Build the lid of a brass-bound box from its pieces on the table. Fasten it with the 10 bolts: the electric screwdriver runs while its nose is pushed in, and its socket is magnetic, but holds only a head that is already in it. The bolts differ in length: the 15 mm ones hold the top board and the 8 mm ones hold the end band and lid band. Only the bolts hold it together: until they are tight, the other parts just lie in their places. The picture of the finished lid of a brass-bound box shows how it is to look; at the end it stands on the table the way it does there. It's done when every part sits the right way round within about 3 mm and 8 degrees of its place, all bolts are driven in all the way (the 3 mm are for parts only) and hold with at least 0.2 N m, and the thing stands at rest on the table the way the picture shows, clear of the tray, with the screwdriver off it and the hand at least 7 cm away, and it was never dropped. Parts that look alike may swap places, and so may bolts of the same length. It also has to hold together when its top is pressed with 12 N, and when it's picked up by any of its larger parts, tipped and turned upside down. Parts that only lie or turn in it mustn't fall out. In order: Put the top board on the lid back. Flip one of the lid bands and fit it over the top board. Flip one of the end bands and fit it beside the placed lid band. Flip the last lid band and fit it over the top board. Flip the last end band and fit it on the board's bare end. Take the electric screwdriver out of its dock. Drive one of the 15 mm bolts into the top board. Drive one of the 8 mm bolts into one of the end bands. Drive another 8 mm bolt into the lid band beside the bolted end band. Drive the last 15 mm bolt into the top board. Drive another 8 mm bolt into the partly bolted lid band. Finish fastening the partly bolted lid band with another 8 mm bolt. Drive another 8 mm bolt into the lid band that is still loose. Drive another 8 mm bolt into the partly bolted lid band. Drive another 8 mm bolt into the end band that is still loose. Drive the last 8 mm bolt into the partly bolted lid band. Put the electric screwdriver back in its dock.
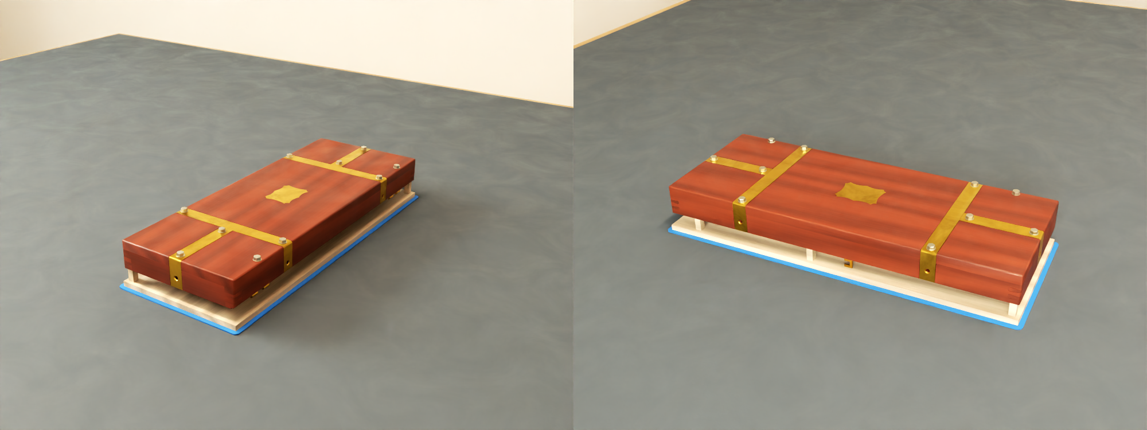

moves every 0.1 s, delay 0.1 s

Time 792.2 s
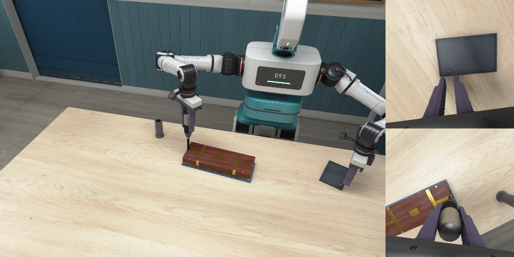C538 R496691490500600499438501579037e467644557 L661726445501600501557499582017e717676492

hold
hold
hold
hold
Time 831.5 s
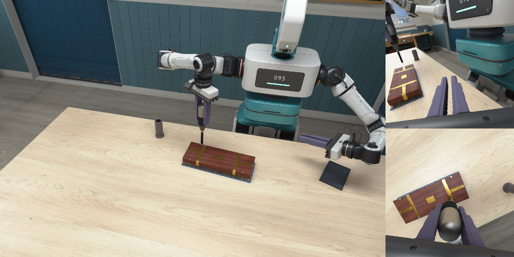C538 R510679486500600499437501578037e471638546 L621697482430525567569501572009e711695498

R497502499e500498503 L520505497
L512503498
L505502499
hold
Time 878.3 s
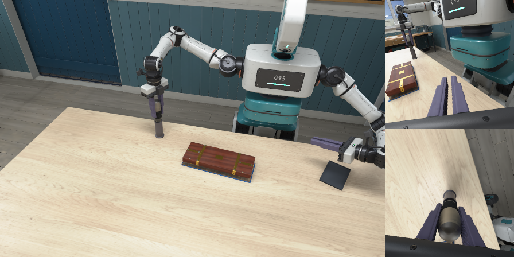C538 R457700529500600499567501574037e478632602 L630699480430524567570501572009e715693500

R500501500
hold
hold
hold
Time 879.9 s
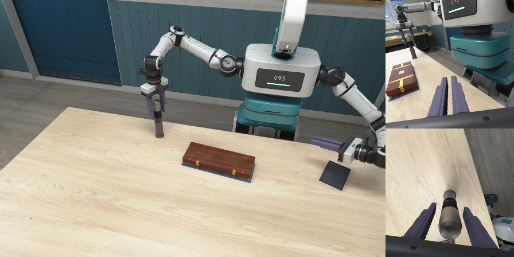C538 R457699529500600499567501574062e478631602 L630699480430524567570501572009e715693500

R500470501
R500463501
R500464501
R500469501
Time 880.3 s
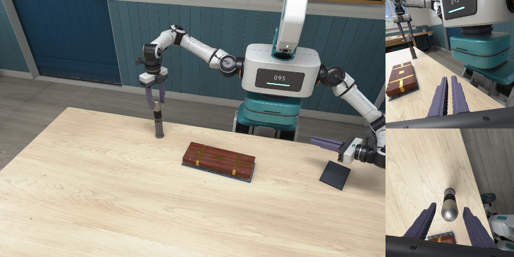C538 R457685529499600499567501574062e479630602 L630699480430524567570501572009e715693500

R499477500e501492496
R499486500e503489497
R500493500
hold
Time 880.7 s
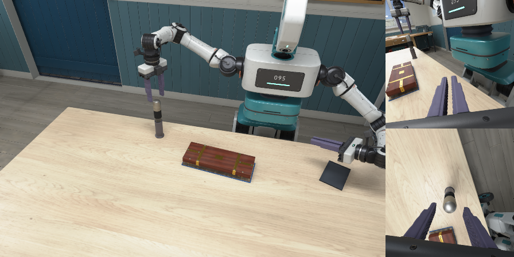C538 R457676529500600499567501574062e479627601 L630699480430524567570501572009e715693500

hold
R500500500
hold
hold
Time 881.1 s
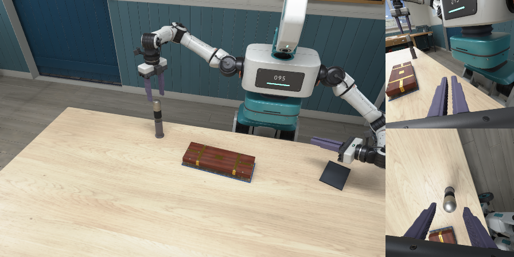C538 R457676529500600499567501574062e479626601 L630699480430524567570501572009e715693500

hold
hold
hold
hold
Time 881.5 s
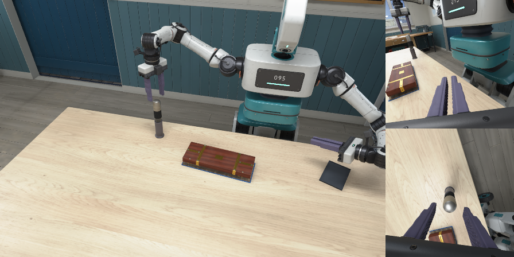C538 R457676529500600499567501574062e479626601 L630699480430524567570501572009e715693500

done
